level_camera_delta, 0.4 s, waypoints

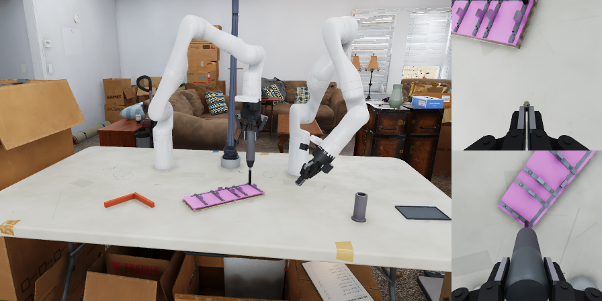R 102 308 1299, 0 100 0, -92 0 39, 37. L 290 457 1178, -58 81 9, 60 35 72, 2. Camera 542, 0 28 96, 100 0 0

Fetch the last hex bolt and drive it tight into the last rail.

R500499500500500500463 L387505543537461518498
